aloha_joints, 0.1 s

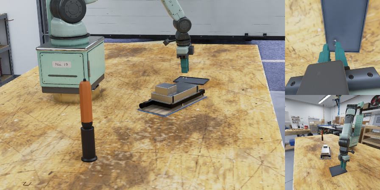R joints -42 60 -6 89 21 25 28, 430 330 49, 6 13 -99, -12 -98 -14, 16. Camera 637 -1728 570, -19 94 -30, 98 19 -2
[-0.735, 1.054, -0.097, 1.554, 0.362, 0.434, 0.497, 0.17]

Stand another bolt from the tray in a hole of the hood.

[-0.815, 1.100, -0.200, 1.475, 0.389, 0.554, 0.670, 0.17]
